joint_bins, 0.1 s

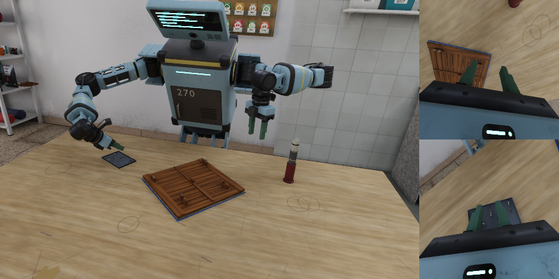R joints 93 53 -94 84 -58 97 -122, 373 -292 74, -69 35 -63, 48 87 -5, 28. L joints 136 72 -106 123 -82 90 -170, 401 339 244, 1 0 -100, 65 76 0, 50. Torso joints 432. Base. Camera 1386 384 646, -89 -21 -41, -25 97 4

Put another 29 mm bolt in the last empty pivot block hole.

126 128 128 127 127 127 124 65 128 128 128 128 128 128 128 116 128 128 128 128
